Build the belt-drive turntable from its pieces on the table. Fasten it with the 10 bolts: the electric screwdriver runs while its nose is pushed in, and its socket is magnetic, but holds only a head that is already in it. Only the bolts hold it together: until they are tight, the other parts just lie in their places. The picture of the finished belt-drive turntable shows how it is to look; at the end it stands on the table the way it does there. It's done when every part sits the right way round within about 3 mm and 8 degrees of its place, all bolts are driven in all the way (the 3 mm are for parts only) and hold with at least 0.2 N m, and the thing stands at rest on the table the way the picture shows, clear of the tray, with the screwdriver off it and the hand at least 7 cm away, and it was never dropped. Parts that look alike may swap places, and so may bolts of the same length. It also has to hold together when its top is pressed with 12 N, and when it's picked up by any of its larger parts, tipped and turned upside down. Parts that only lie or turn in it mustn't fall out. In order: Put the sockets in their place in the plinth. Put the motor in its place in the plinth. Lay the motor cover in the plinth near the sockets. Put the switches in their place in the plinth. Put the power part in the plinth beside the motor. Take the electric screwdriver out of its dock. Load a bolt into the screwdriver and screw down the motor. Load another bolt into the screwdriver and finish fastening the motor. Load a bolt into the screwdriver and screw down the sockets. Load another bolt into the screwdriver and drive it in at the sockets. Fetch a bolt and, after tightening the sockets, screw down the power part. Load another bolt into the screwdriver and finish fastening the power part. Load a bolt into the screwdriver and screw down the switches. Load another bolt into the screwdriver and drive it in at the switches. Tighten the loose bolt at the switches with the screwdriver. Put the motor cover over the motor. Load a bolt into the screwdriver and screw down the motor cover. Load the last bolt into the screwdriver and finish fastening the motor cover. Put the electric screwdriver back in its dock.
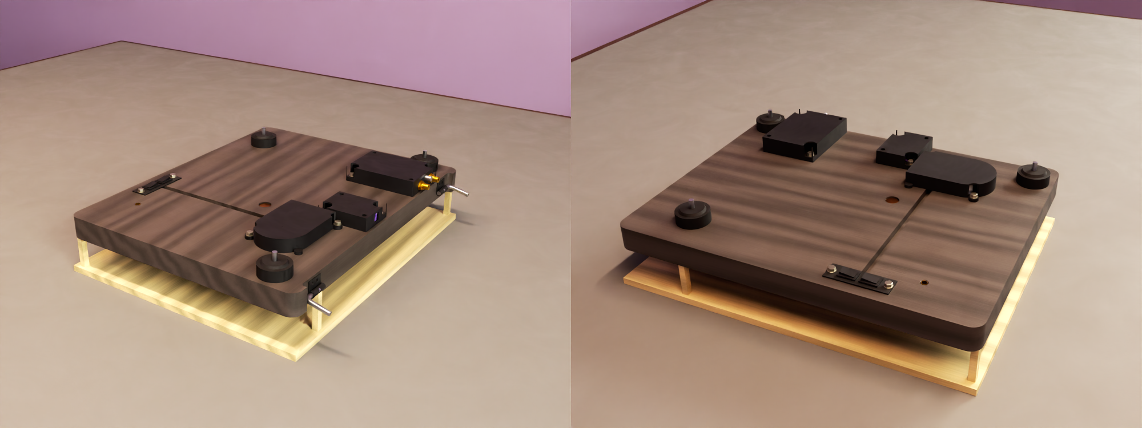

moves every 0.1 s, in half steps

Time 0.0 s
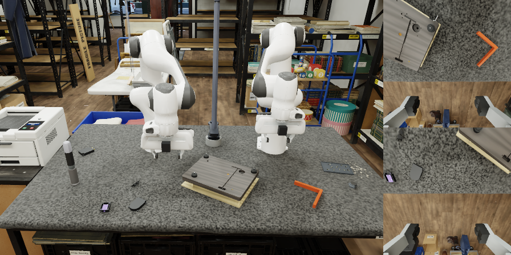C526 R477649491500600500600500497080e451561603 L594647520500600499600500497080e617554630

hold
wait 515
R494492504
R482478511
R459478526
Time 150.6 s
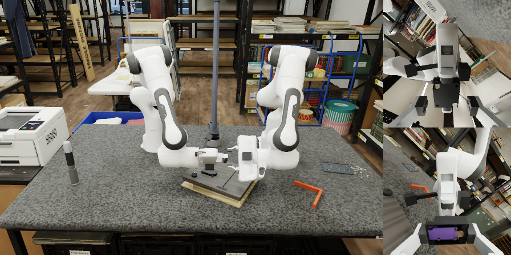C526 R539662512600500497498430429049e451572583 L539662512400498502497571430056e617570582

L482500501
L486500501
hold
hold
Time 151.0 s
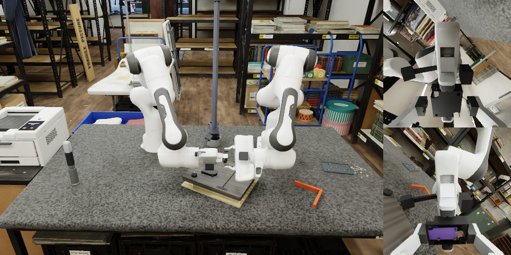C526 R539662512600500497498430429049e451572583 L536662512400499502498571430056e616570582

L500500500500500500460
L500500500500500500460
L500500500500500500460
L500500500500500500460
L500500500500500500461
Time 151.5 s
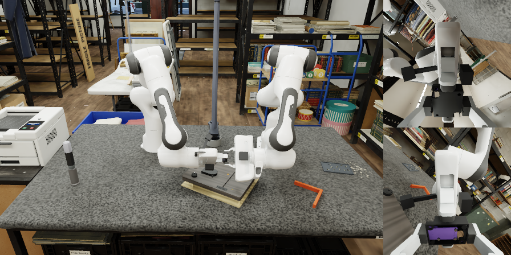C526 R539662512600500497498430429049e451572583 L536662512400499502498571430038e616570582

hold
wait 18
R500500500500500500516
hold
hold
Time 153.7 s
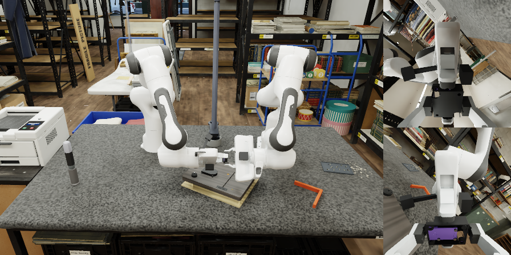C526 R539662512600500497498430429065e451572583 L536662512400499502498571430038e616570582

hold
R500500500
hold
R490500500
R468498502
R440496505500500502500
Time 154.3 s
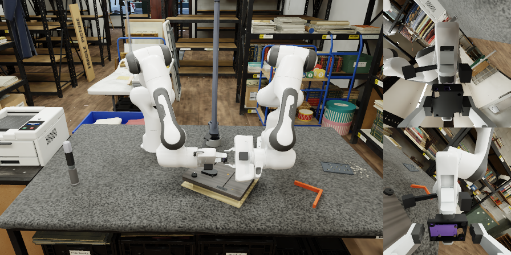C526 R536662512600500497498430429065e450572584 L536662512400499502498571430038e616570582

R416494510500498506500
R403494515500498510500
R397494519499496518500
R399492521499494524500 L492500500500500498500
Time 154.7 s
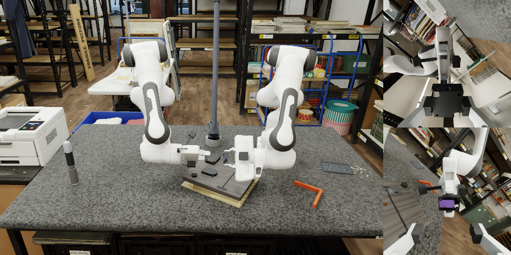C526 R517661515600507498504430429065e446566592 L536662512400498502498571430038e616570582

R399492519499494526500 L480500499500498492500
R399492519501494528500 L472500499499498486500
R397494517499494528500 L472500497501496478500
R397494517499494530500 L474504495501494470500
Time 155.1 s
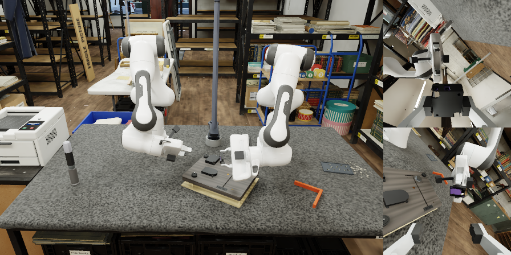C526 R496659519596527501520432430065e443560603 L532662511400508501505571430038e614569584

R399496519499494530500 L472506497500494466500
R401494519499494530500 L474510503500494464500
R399494519499492528500 L479512513500494462500
R397492517497494528500 L485516523500494462500
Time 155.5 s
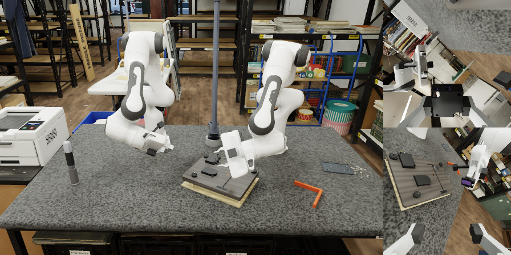C526 R475658522589546505536437431065e442557611 L527664512405532497525568431038e610565590

R397492517497494530500 L493518528500494462500
R397490519497494530500 L501520530502494462500
R397490521497494528500 L507518530502496462500
R397490519497494528500 L509518530502496462500
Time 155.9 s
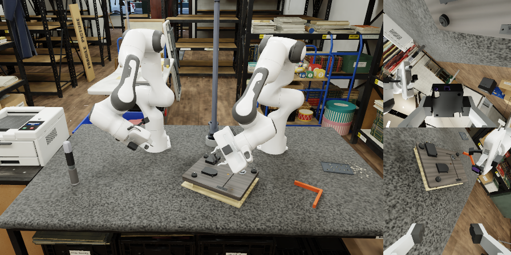C526 R453656526578563506550444434065e441556618 L526668518418556494545559434038e608563597

R399490515497494530500 L511514527502494462500
R398490511497494530500 L513516529504494462500
R400492513497494530500 L515514529504496462500
R399492515497494530500 L515516529504496462500
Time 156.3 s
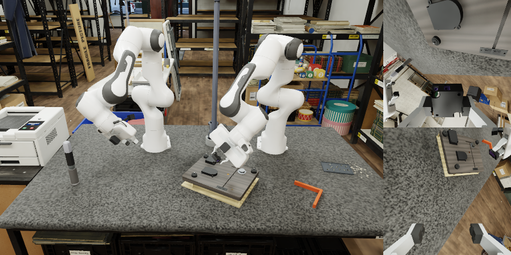C526 R432654529563577508564455438065e440555622 L529671524436576493562547437038e607561603

R397490517495494530500 L515512527502494462500
R395488517495496528500 L515512527504494462500
R393488519495496528500 L515512527504496464500
R395488519495494530500 L517514525506496464500
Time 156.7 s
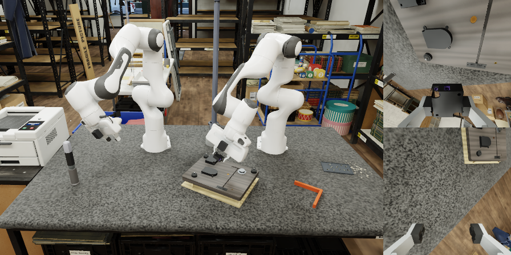C526 R410652533546589506574466441065e439555625 L532673529459591493575530441038e606559607

R395490517495494530500 L517514527506496464500
R397492517495496530500 L519514527506494464500
R393494519495496530500 L519512525506494466500
R393494519493494530500 L523514529508496466500
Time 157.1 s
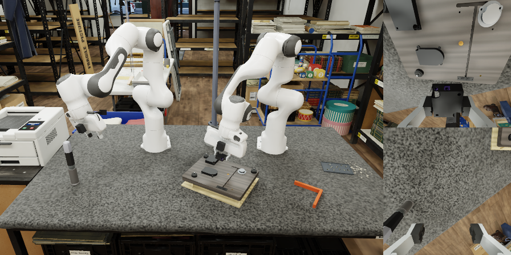C526 R389650537526596504581480445065e438555627 L536676535484599496583512446038e606559608

R393494519493494528500 L526518541507496470500
R395494521493496528500 L533526557505498478500
R397496521495496526500 L539534572
R403502519495496520500 L544542580502500498500
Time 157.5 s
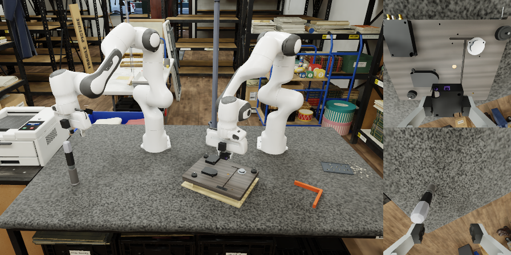C526 R367649541508600501586494449065e436555626 L542681546500600500585500448038e607558611

R409514514497498514500 L546546580
R430524509 L543550568
R462534504498500504500 L530550551
R486528501 L518548533
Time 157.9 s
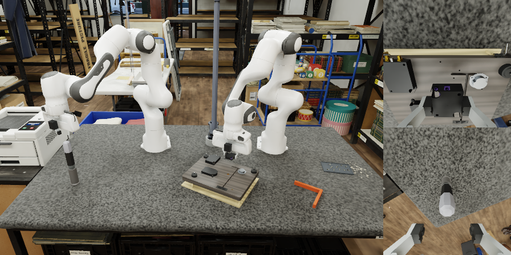C526 R353653543502600499586498450065e431556621 L551691560499600500585500448038e609557614

R498516500 L507542516
R500504498500500502500 L502530504
L500516500
hold
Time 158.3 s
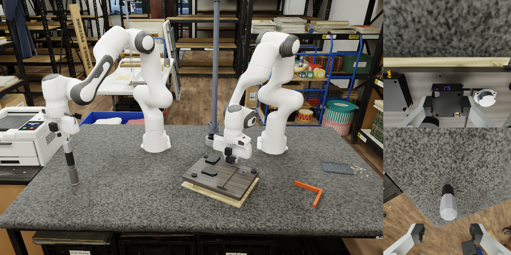C526 R352655543501600499586499450065e431556621 L552698562500600500585500448038e605559610

hold
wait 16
L500502500
L500510500
L500518498
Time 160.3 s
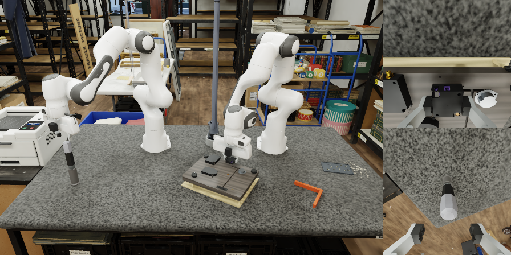C526 R352655543501600499586499450065e431556621 L552698562500600500585500448038e605559609

L502518498
L502516498
L500512498
L500510500
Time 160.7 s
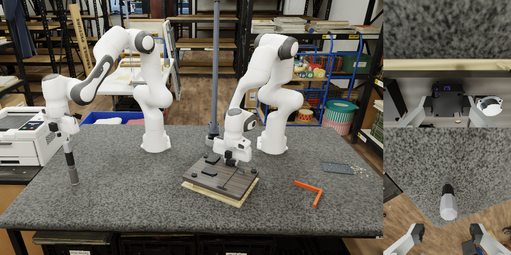C526 R352655543501600499586499450065e431556621 L552702562500600500585500448038e603560606

L502508502
L502506502
L500506500
hold
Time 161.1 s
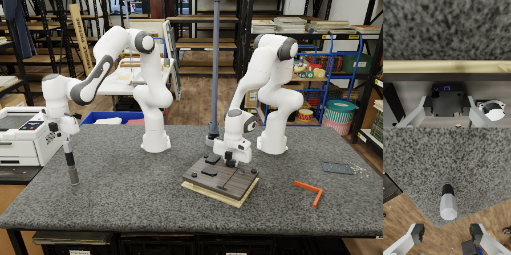C526 R352655543501600499586499450065e431556621 L552704562500600500585500448038e602561605

hold
L500502500
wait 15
L502502502
hold
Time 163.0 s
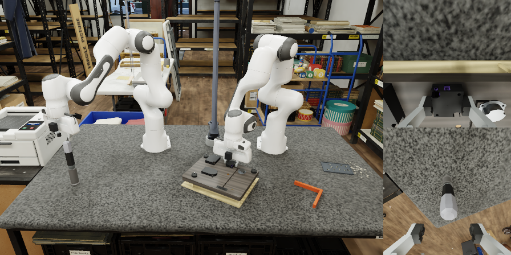C526 R352655543501600499586499450065e431556621 L552704562500600500585500448038e602561605

hold
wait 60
R502506500500500500495
R504522500
R504540502
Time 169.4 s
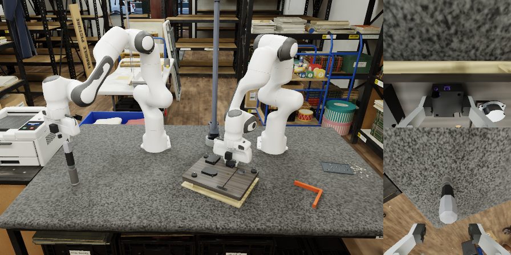C526 R353658543501600499586499450060e430556620 L552704562500600500585500448038e602561605

R504550502502500502500
R502548500
R502540498
R500530500
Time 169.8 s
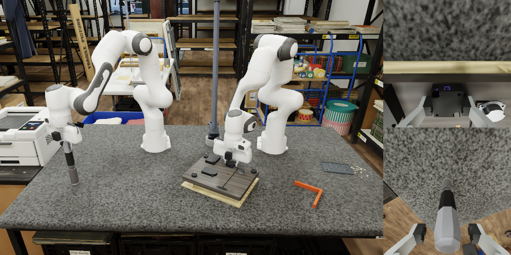C526 R353667543500600500586500450060e428558616 L552704562500600500585500448038e602561605

R500522500
R500516500
R500514500
R500512500
